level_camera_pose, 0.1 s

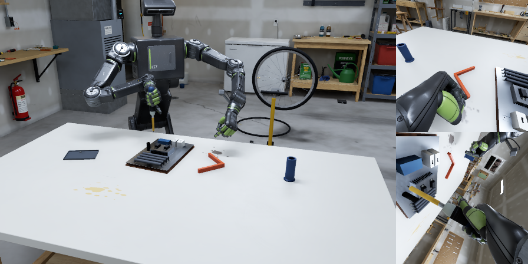R -249 486 1605, -44 25 -86, 89 4 -45, 0, tips 65 96 78, 21 30 70, 5 29 61, -11 28 55, -27 37 70. L 91 618 1557, -63 77 -8, -25 -10 96, 0, tips 21 -44 80, 17 -47 124, 6 -44 74, -10 -40 66, -22 -38 60. Base. Camera 1476, 0 36 93, 100 0 0
R438622651456525414589504455000t500500500i500500500m500500500r500500500l500500500 L523655639437577492475490596000t500500500i500500500m500500500r500500500l500500500 B500500500

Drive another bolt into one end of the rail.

R438623652455525414589504455000t499499502i500500497m500502498r500501498l500500497 Lm500500501
